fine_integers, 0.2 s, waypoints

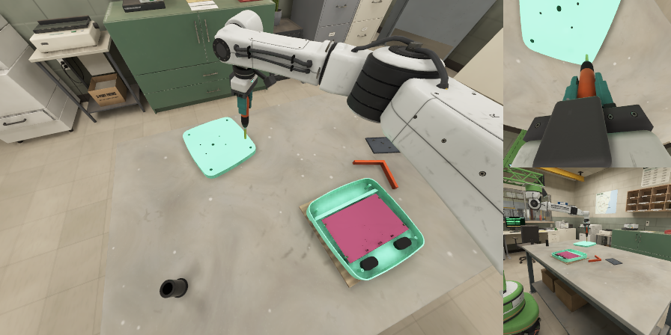R 1006 16 995, 5 1 -100, 72 -69 3, 30. Base. Head -20 56. Camera 509 171 1384, 52 -19 -83, -34 -94 0
100632,1628,99485,28773,12250,788,3034,0,0,0,-3465,9788

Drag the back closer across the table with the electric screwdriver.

100529,1569,97134,28769,12248,795,0,-1,0,0,-3459,9788
